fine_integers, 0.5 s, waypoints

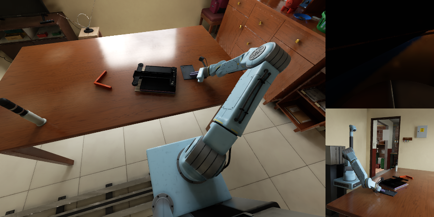R 610 -198 16, 50 71 -50, -82 58 0, 6. Base. Camera 7 168 616, 52 -13 -84, -24 -97 0
61014,-19827,1609,-9840,19028,5722,618,0,0,0

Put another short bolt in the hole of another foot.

61079,-19638,2991,-10000,19168,5714,456,0,13,0
